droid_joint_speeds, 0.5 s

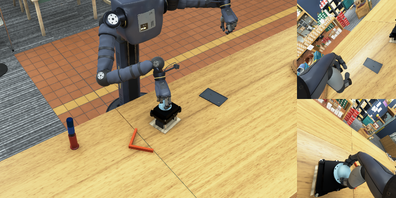R joints 44 35 -43 109 22 -99 60, 569 -214 150, 0 -2 -100, 94 -34 1, 36, tips 15 19 124, 24 70 125, 6 70 125, -10 43 56, -22 42 51. L joints 76 62 -44 116 77 -94 33, 499 272 375, 0 0 -100, -97 25 0, 4, tips 18 -33 107, 18 -61 108, 6 -43 74, -10 -40 66, -21 -39 60. Torso joints 680. Base. Camera 1607 -1094 1415, -60 44 -67, 60 80 -1

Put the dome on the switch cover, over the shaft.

[-0.03, 0.02, -0.04, -0.02, 0.00, 0.10, 0.04, 0.78, 0.000, 0.000, 0.000, 0.000, 0.000, 0.000, 0.000, 0.000, 0.000, 0.000, 0.000, 0.000, 0.000, 0.000, 0.000, 0.00, 0.00, 0.00, -0.01, 0.00, 0.00, 0.00, 0.97, 0.000, 0.000, 0.000, 0.000, 0.000, 0.000, 0.000, 0.000, 0.000, 0.000, 0.000, 0.000, 0.000, 0.000, 0.000, -0.002, 0.000, 0.000, 0.000]
